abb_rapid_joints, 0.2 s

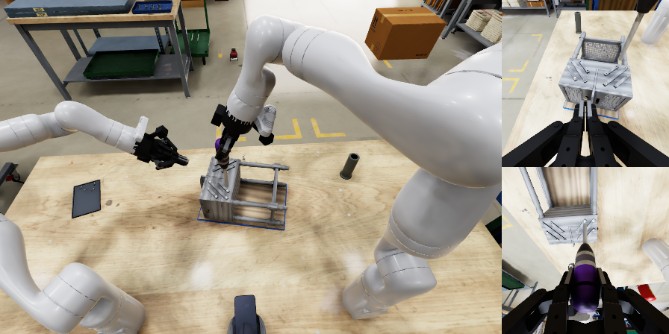R joints 91 16 65 95 -34 65 -123, 378 36 340, 10 37 -92, -97 26 0, 33. L joints -57 70 -87 108 28 47 62, 469 186 201, 0 -79 -62, -100 0 0, 2. Camera -84 -5 821, 63 -4 -77, -7 -100 0
T_ROB_R: MoveAbsJ [90.9,16.1,65.3,94.8,-34.3,65.4,-122.6], vmax, fine, tool0;
T_ROB_R: g_MoveTo 32.9;
T_ROB_L: MoveAbsJ [-56.8,70.4,-87.0,108.0,27.8,46.8,61.7], vmax, fine, tool0;
T_ROB_L: g_MoveTo 1.7;

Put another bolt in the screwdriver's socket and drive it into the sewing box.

T_ROB_R: MoveAbsJ [91.0,16.1,65.4,94.7,-34.2,65.5,-122.7], vmax, fine, tool0;
T_ROB_R: g_MoveTo 21.8;
T_ROB_L: g_MoveTo 0.0;
